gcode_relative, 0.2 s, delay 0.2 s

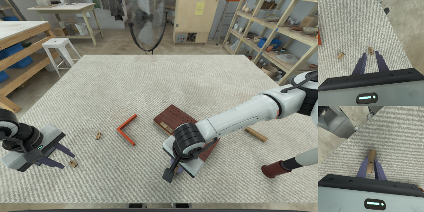R 275 -74 15, -1 0 -100, 71 71 -1, 23. L 291 374 54, 0 0 -100, -89 45 0, 35. Base. Head 0 48. Camera 149 0 535, 67 0 -74, 0 -100 0

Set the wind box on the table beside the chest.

T1 G91 G1 X0.0 Y0.0 Z0.0 A0.0 B0.0 C0.0 S34.4
